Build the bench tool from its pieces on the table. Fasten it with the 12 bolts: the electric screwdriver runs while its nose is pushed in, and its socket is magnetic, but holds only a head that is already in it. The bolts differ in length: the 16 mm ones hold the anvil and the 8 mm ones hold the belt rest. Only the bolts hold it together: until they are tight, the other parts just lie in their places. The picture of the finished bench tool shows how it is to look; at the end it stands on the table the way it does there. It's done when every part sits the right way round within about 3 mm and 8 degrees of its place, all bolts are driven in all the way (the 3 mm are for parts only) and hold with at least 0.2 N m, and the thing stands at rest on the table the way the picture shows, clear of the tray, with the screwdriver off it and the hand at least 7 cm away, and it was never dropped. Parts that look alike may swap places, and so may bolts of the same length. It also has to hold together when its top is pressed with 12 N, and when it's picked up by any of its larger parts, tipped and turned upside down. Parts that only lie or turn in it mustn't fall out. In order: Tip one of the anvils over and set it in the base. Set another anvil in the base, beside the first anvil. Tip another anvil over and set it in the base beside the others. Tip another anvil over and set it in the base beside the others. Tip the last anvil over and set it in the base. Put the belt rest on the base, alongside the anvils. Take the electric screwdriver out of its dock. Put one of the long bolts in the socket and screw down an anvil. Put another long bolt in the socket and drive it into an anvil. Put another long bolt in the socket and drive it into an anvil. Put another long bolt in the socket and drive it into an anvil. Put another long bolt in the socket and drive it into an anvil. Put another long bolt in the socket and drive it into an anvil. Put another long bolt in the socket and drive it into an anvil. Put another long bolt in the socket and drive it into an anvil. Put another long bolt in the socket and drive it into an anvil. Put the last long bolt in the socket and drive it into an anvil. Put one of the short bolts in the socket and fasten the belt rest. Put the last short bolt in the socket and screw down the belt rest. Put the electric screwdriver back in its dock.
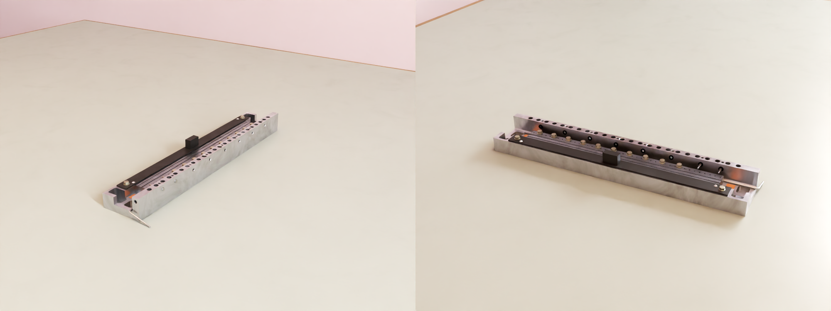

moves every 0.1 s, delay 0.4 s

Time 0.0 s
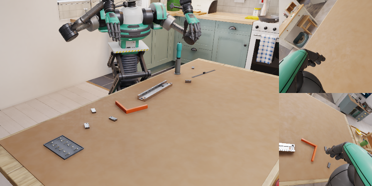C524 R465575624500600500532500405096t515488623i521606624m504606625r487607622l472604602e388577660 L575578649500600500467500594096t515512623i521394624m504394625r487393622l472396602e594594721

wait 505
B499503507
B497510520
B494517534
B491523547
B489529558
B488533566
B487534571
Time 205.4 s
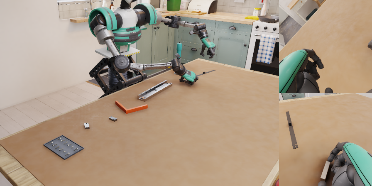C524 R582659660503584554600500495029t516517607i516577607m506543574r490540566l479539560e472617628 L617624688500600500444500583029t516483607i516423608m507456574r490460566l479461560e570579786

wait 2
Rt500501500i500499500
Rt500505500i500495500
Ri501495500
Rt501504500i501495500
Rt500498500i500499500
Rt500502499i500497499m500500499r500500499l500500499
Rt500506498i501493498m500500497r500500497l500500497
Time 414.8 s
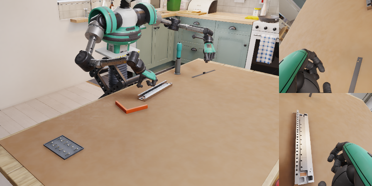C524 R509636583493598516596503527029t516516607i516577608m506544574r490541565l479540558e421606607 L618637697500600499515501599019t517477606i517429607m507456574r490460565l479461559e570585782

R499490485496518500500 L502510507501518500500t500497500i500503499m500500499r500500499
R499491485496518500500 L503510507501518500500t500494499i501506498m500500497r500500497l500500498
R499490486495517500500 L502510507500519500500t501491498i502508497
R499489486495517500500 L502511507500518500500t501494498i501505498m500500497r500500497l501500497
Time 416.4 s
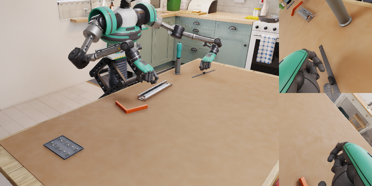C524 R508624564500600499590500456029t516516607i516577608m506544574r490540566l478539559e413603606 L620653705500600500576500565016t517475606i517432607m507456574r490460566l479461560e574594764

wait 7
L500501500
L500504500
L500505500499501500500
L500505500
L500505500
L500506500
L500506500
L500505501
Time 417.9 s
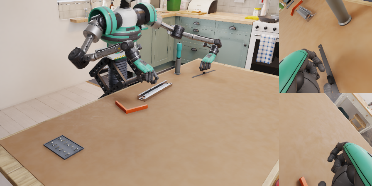C524 R508624564500600499590500456029t516516607i516577608m506544574r490540566l478539559e413603606 L621655705500600500577500564016t517475606i517432607m507456574r490460566l479461560e574595763

L500504501
L500504500
L500504500
L501503501
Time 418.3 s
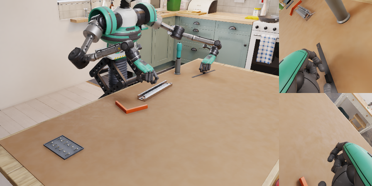C524 R508624564500600499590500456029t516516607i516577608m506544574r490540566l478539559e413603606 L621658706500600500577500564016t517475606i517432607m507456574r490460566l479461560e574595762

L500502501
L500502500
L500502500
L500502500
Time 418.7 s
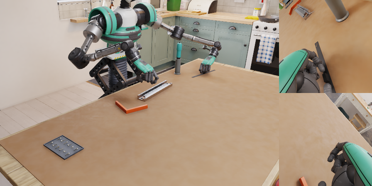C524 R508624564500600499590500456029t516516607i516577608m506544574r490540566l478539559e413603606 L621660706500600500577500564016t517475606i517432607m507456574r490460566l479461560e574596761

L500502500
L500500500
Li499499501
hold
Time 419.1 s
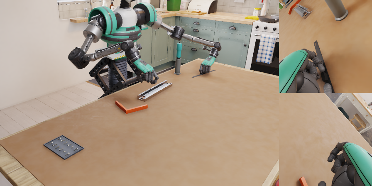C524 R508624564500600499590500456029t516516607i516577608m506544574r490540566l478539559e413603606 L621661706500600499577500564016t517475606i517432607m507456574r490460566l479461560e574596761

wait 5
Li500499501
hold
Lt500495500i500504501
L500500500
L500500500i500505500
L500500500t500498500i500505500
Li500505500
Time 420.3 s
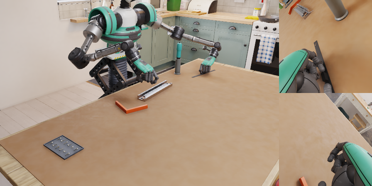C524 R508624564500600499590500456029t516516607i516577608m506544574r490540566l478539559e413603606 L621660706500600499577501564015t517474606i517432608m507456574r490460566l479461560e574596761

Lt500498500i500505500
Li500499500
Lt500499499i500502499r500500499l500500499
Lt501498498i501504498m500500497r500500497l500500497
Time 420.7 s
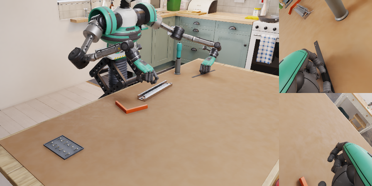C524 R508624564500600499590500456029t516516607i516577608m506544574r490540566l478539559e413603606 L621660705500600500577500564007t517470606i518438608m507456574r490460566l479461560e574596761

hold
Lt501497499i501505499m500500497r500500497l501500497
Lt500497499m500500497r500500497
Lm500500497l501499498
Lm500500497r500500497l500500498
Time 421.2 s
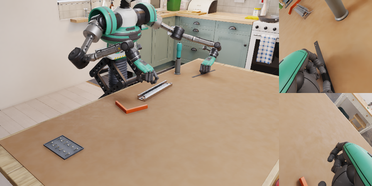C524 R508624564500600499590500456029t516516607i516577608m506544574r490540566l478539559e413603606 L621660706500600500577500564006t518469606i518440608m507456571r490460563l479461557e574596761

Lm500500497l500500498
Lm500500497r500499498l500499498
Li501505497m500499498
Lr500499499l500499499
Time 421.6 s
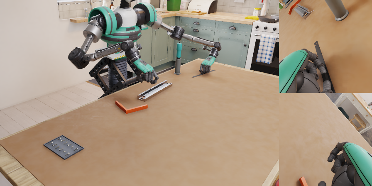C524 R508624564500600499590500456029t516516607i516577608m506544574r490540566l478539559e413603606 L621660706500600499577500564005t518468607i518440608m507456567r490460560l479460554e574596761

Lr500499499
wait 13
Li500505498
hold
hold
L500496500
L500488500
L500477500
L500466500
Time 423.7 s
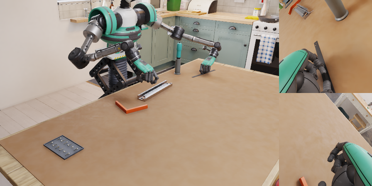C524 R508624564500600499590500456029t516516607i516577608m506544574r490540566l478539559e413603606 L621660706500600500577500564006t518468607i518440608m507455565r490458558l479459552e574596761

L499459500
L499456500
L499456500
L499456500
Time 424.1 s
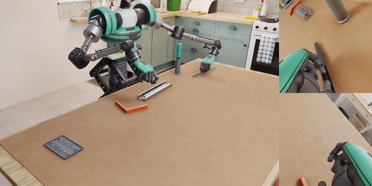C524 R508624564500600499590500456029t516516607i516577608m506544574r490540566l478539559e413603606 L621651705500600499577500564006t518468606i518439608m507455565r490458558l479459552e574594764

L500457500
L501459499
L501465499
L500474500
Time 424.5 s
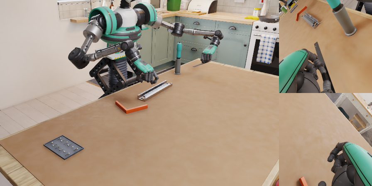C524 R508624564500600499590500456029t516516607i516577608m506544574r490540566l478539559e413603606 L620632705500600499577500564006t518468606i518439608m507455565r490458558l479459552e576588767

L499484501e502492500
L500493500
Li501505497
L500501500
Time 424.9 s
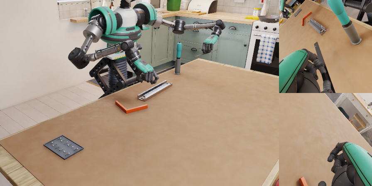C524 R508624564500600499590500456029t516516607i516577608m506544574r490540566l478539559e413603606 L621617705500600499577500564006t518468606i518439608m507455565r490458558l479459552e577584766

hold
Lt499498499
hold
hold
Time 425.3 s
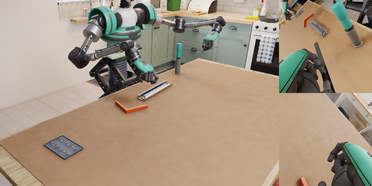C524 R508624564500600499590500456029t516516607i516577608m506544574r490540566l478539559e413602606 L621615705500600499577500564006t518468606i518439608m507455565r490458558l479459552e578583766

hold
B500496500
B500488500
B500479499
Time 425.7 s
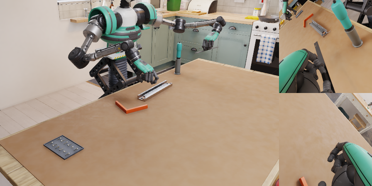C524 R508624564500600499590500456029t516516607i516577608m506544574r490540566l478539559e413602606 L621615705500600499577500564006t518468606i518439608m507455565r490458558l479459552e578583766

B500470499
B501461499
B501454499
B501449499
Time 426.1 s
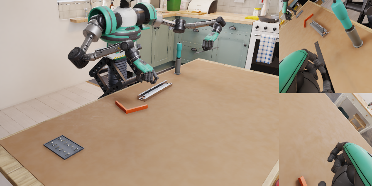C524 R506624561499600499590500456029t516516607i516577608m506544574r490540566l478539559e410602603 L618616702500600499577501564006t517468606i518439608m507455565r490458558l479459552e574583763

B500444499
B500440498
B501438498
B501438498
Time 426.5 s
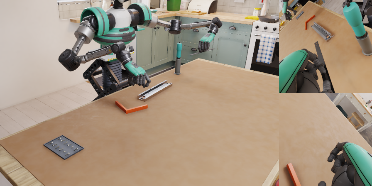C524 R494624548499600499590500456029t516516607i516577608m506544574r490540566l478539559e397602589 L607616689500600499577501564006t517468606i518439608m507455565r490458558l479459552e562583748

B501438499
B501441499
B501445499
B500450498
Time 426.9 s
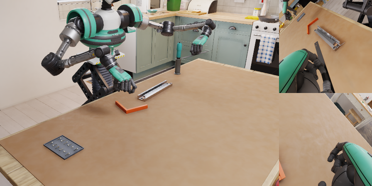C524 R474624526500600499589500455029t516516607i516577608m506544574r490540566l478539559e379602569 L587615666500600500577500563006t517468606i518439608m507455565r490458558l479459552e545583727

B500456498
B500463499
L501500502 B501471500
B501481500
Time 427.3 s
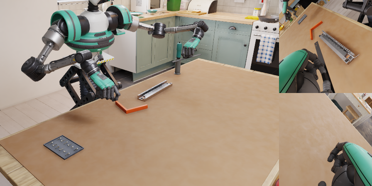C524 R457624507500600499589500455029t516516607i516577608m506544574r490540566l478539559e363602551 L571615647500600500578500563006t517468606i518439608m507455565r490458558l479459552e529583709

B500490499
hold
hold
hold
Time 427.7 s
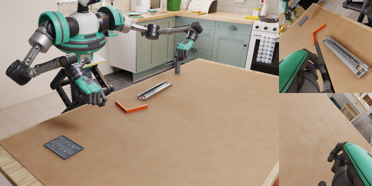C524 R448624498500600499589500455029t516516607i516577608m506544574r490540566l478539559e354602542 L563615637500600500578500563006t517468606i518439608m507455565r490458558l479459552e521583699

hold
hold
hold
hold
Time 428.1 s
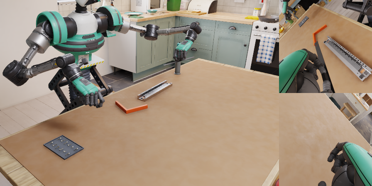C524 R448624497500600499589500454029t516516607i516577608m506544574r490540566l478539559e353602541 L562615637500600499578501563006t517468606i518439608m507455565r490458558l479459552e520583698

hold
hold
hold
hold
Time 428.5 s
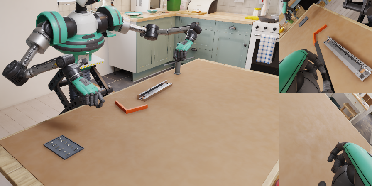C524 R447624497500600499589500454029t516516607i516577608m506544574r490540566l478539559e353602541 L562615636500600500578500563006t517468606i518439608m507455565r490458558l479459552e520583698

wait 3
L495504497500499500500
L489510492500497500500
L482518488500495500500
L476523486500494500500
L473526484500494500500
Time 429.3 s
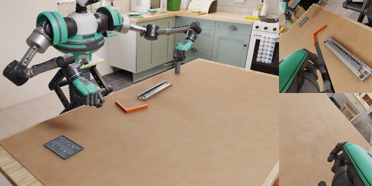C524 R447624497500600499589500454029t516516607i516577608m506544574r490540566l478539559e353602541 L562615636500600499578500563006t517468606i518439608m507455565r490458558l479459552e520583699

L472528483499493500500
L471529483499493500500
L471529483499493500500
L471528483499493501500
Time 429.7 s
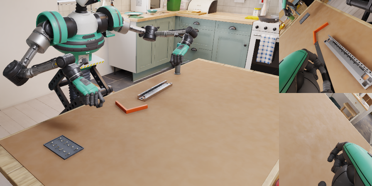C524 R447624497500600499589500454029t516516607i516577608m506544574r490540566l478539559e353602541 L553624631500600500573500569006t517468606i518439608m507455565r490458558l479459552e517587704

L471528485500493501500
L474528486500494500500
L478528488499495500500
L486525492499497500500
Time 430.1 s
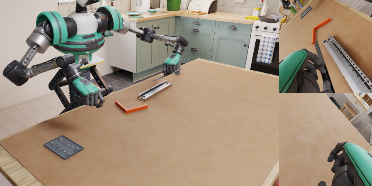C524 R447624497500600499589500454029t516516607i516577608m506544574r490540566l478539559e353602541 L539638622500600500564500577006t517468606i518440608m507455565r490458558l479459552e513591708

L495521497e498505499
L499513499
hold
L500500500
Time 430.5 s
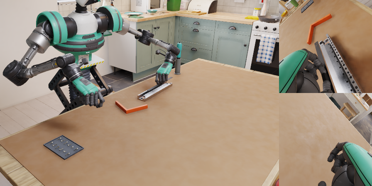C524 R447624497500600499589500454029t516516607i516577608m506544574r490540566l478539559e353602541 L530649618499600500559501581006t517468606i518440608m507455565r490458558l479459552e510596709

hold
hold
hold
hold
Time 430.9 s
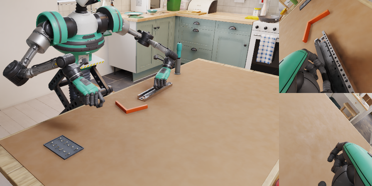C524 R447624497500600499589500454029t516516607i516577608m506544574r490540566l478539559e353602541 L530654617500600499559501581006t517468606i518440608m507455565r490458558l479459552e510596709

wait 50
Li501505498
hold
L499500499
L498501498
L498501498
L498501498
L499502498
L499502499
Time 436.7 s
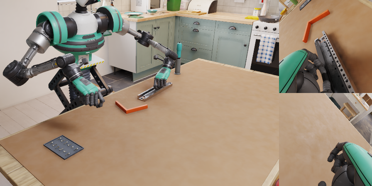C524 R447624497500600499589500454029t516516607i516577608m506544574r490540566l478539559e353602541 L530654617500600499559501581006t517468607i518440608m507455565r490458558l479459552e510597708

L500502500
L500503501t500498498
L500503501
L500502500
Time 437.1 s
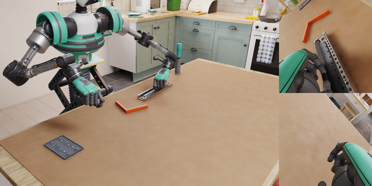C524 R447624497500600499589500454029t516516607i516577608m506544574r490540566l478539559e353602541 L529655616500600499559501581006t517468607i518440608m507455565r490458558l479459552e510597708

L500502500
L500500500
hold
Lt501497499
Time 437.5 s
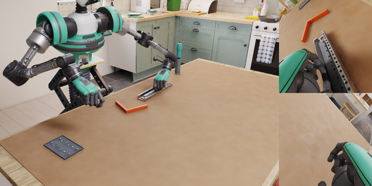C524 R447624497500600499589500454029t516516607i516577608m506544574r490540566l478539559e353602541 L529656616500600499559501581006t517468606i518440608m507455565r490458558l479459552e510598708

hold
hold
hold
hold
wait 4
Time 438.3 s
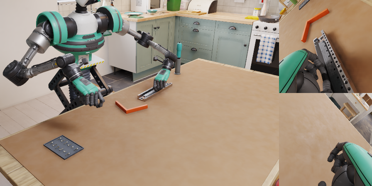C524 R447624497500600499589500454029t516516607i516577608m506544574r490540566l479539559e353602541 L529656616500600499559501581005t517467606i518440608m507455565r490458558l479459552e510598708

hold
hold
hold
Lt500497498
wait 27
Lt500498499i500503499
Lt500499500i500501500
Lt500501500i500499500
Lt500502500i500498500
Lt500503500i500497500
Lt500507502i499493500m500501504r500500502l500501502
Lt500504500m500501506l501502503
Lm500500506r500502506l500501505
Lm500500505
Lr500501505l500500503
Ll500500502
